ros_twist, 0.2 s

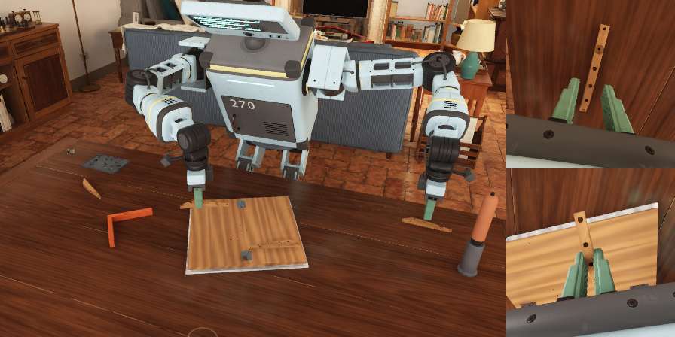R 566 -13 81, 0 1 -100, -91 -42 -1, 10. L 334 620 49, 0 0 -100, 100 -3 0, 30. Base. Camera 1484 485 784, -82 -29 -50, -34 94 1

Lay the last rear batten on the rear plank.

right_twist: {linear: {x: 0.000, y: 0.000, z: 0.000}, angular: {x: 0.00, y: 0.00, z: 0.00}}
right_gripper: {position: 0.000}
left_twist: {linear: {x: 0.010, y: 0.097, z: 0.048}, angular: {x: 0.00, y: 0.00, z: 0.00}}
left_gripper: {position: 0.030}
cmd_vel: {linear: {x: 0.000, y: 0.000}, angular: {z: 0.00}}
